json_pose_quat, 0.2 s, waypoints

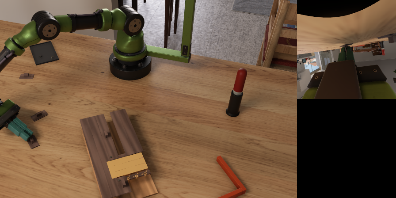R 465 -188 24, 15 85 -50, -98 18 0, 6. Camera 1050 395 856, -70 -21 -68, -29 96 1
{"arm": {"position": [0.465, -0.188, 0.024], "rotation": [0.383, -0.555, 0.665, 0.322], "gripper": 0.006}}

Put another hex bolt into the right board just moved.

{"arm": {"rotation": [0.388, -0.554, 0.662, 0.324], "gripper": 0.000}}
